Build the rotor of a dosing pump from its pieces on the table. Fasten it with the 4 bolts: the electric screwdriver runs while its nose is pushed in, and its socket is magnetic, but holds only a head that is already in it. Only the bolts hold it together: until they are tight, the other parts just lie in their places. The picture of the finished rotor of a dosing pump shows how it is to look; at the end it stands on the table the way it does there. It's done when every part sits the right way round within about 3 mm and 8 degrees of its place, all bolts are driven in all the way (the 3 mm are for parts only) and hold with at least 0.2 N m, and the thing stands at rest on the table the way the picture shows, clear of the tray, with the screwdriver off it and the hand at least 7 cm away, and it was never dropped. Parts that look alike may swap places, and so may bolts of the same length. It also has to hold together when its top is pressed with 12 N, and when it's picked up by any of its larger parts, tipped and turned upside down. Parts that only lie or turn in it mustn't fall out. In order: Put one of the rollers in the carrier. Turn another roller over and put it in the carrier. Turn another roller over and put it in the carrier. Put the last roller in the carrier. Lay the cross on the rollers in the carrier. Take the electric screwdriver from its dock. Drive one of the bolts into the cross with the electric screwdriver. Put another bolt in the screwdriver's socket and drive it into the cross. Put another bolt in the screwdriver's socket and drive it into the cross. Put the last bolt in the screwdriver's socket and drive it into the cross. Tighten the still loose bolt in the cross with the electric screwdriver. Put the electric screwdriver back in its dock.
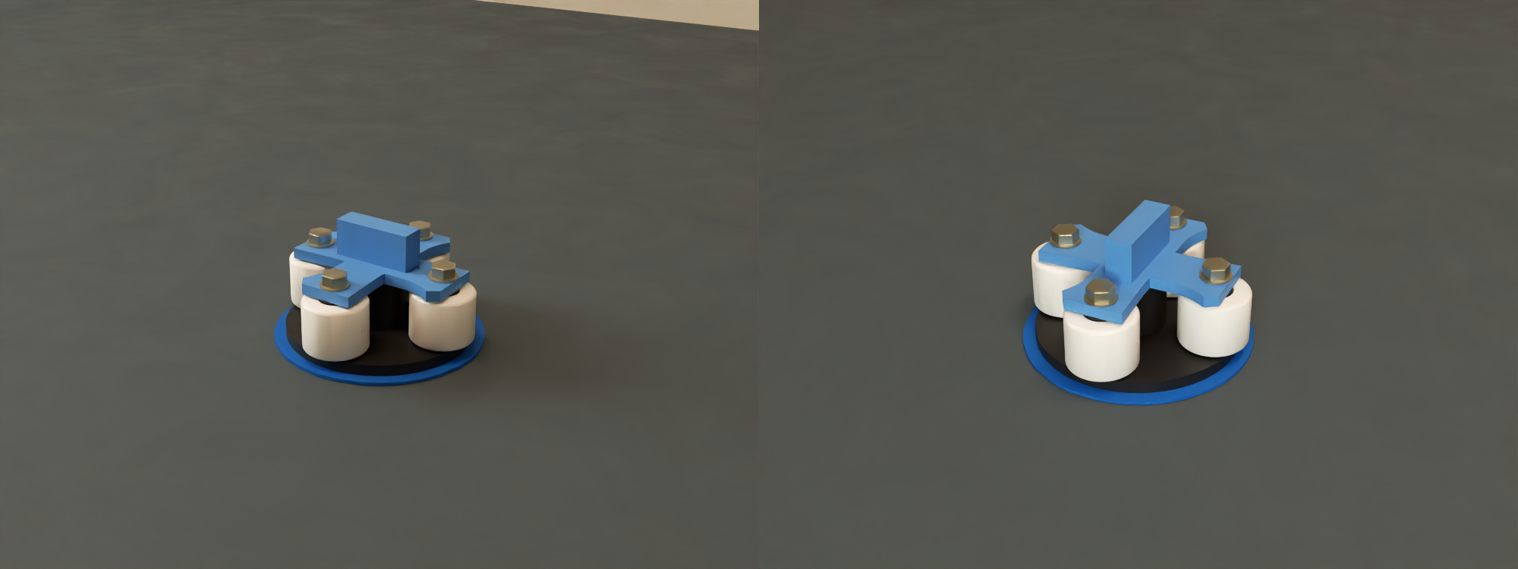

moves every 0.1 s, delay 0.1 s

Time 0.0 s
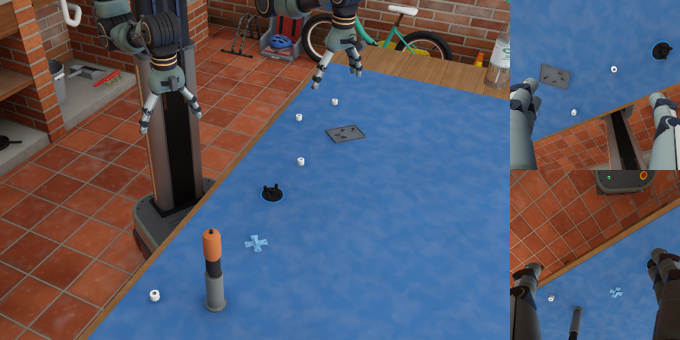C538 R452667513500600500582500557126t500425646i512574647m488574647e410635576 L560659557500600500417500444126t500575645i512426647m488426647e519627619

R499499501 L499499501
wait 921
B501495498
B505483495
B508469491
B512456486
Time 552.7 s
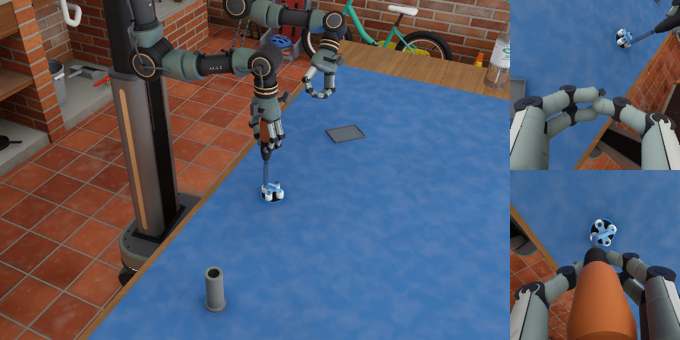C538 R512690519502600496565496424021t500481645i512520646m488518646e437643549 L550691584474575440417450474000t500505629i512495630m488496630e493639647

hold
hold
hold
R498503501
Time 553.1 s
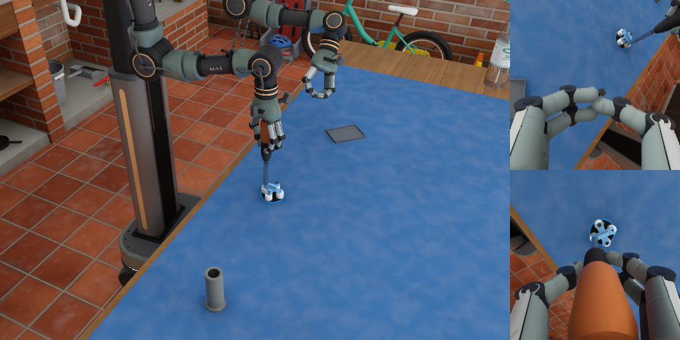C538 R512691519502600496565496424021t500481645i512520646m488518646e437643549 L550691584474575440417450474000t500505629i512495630m488496630e493639647

hold
hold
R498503501
R498504501
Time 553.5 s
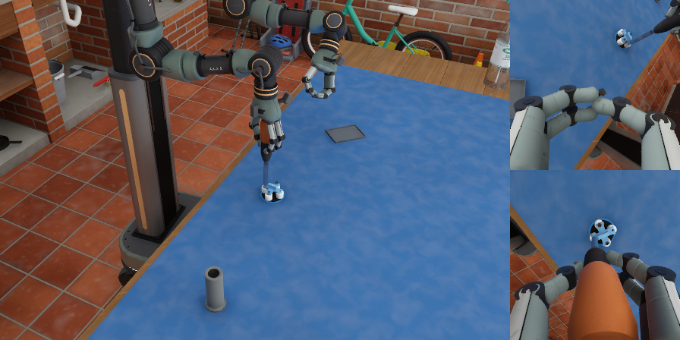C538 R512691519502600496565496424021t500481645i512520646m488518646e437643549 L550691584474575440417450474000t500505629i512495630m488496630e493639647

hold
hold
hold
hold
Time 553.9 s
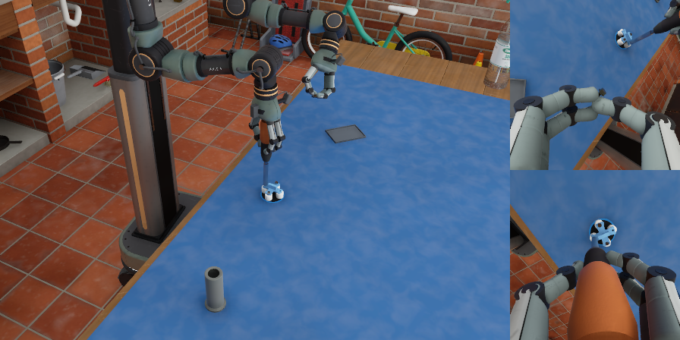C538 R512691519502600496565496424021t500481645i512520646m488518646e437643549 L550691584474575440417450474000t500505629i512495630m488496630e493639647

hold
R498504501
hold
hold
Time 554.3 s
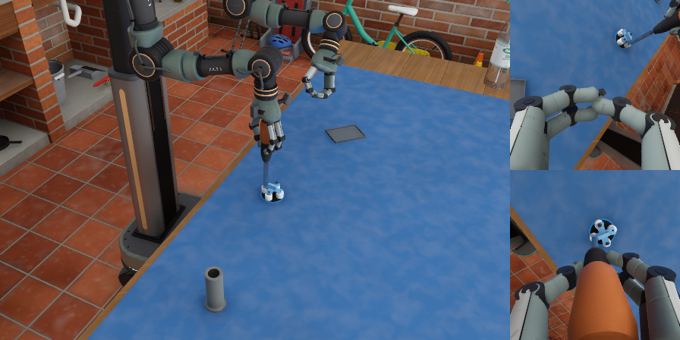C538 R512691519502600496565496424021t500481645i512520646m488518646e437643549 L550691584474575440417450474000t500505629i512495630m488496630e493639647

hold
R498504501
hold
hold
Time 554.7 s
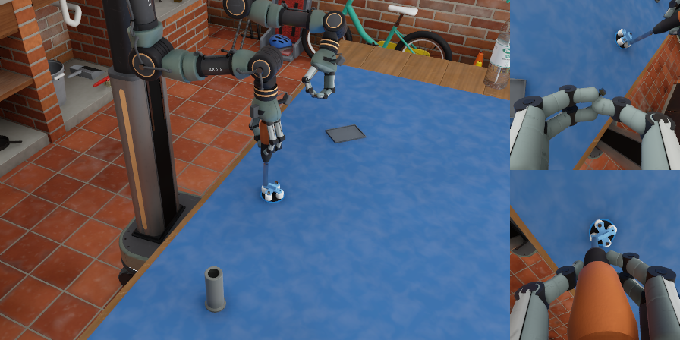C538 R512692519502600496565496424021t500481645i512520646m488518646e437643549 L550691584474575440417450474000t500505629i512495630m488496630e493639647

hold
hold
R498503500
hold
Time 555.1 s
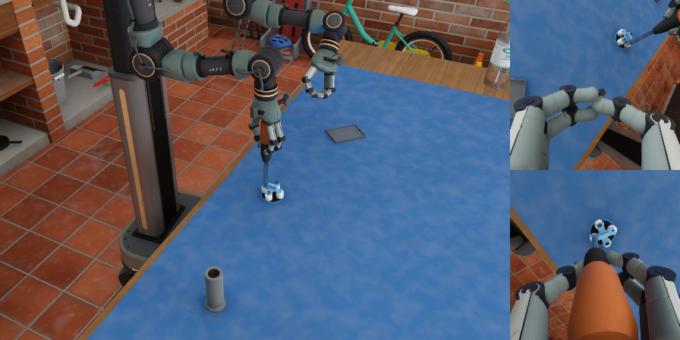C538 R512692519502600496565496424021t500481645i512520646m488518646e437643549 L550691584474575440417450474000t500505629i512495630m488496630e493639647

hold
R498503501
hold
R498502501
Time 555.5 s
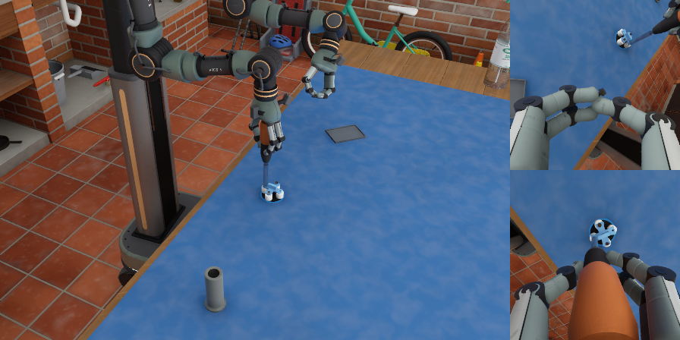C538 R512692519502600496565496424021t500481645i512520646m488518646e436643549 L550691584474575440417450474000t500505629i512495630m488496630e493639647

R498499501
R497497501t500523489i500478491
R498498501
hold
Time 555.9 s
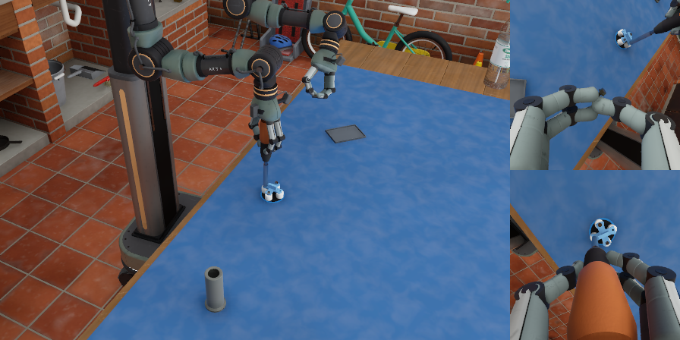C538 R511691519502600496565496424021t500481645i512520646m488518646e436643549 L551691584474575440417450474000t500505629i512495630m488496630e493639647

hold
hold
hold
hold
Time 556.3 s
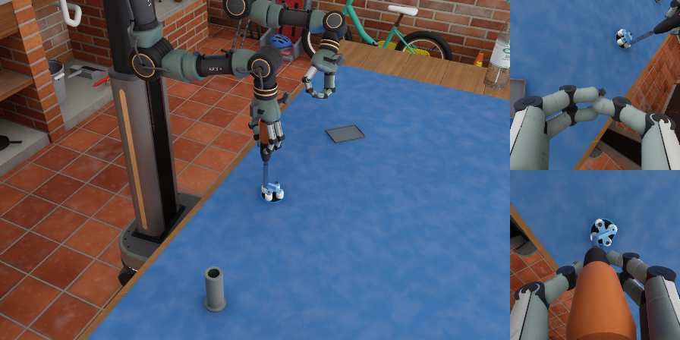C538 R511691519502600496565496424021t500481645i512520646m488518646e436643549 L550691584474575440417450474000t500505629i512495630m488496630e493639647

hold
hold
hold
hold
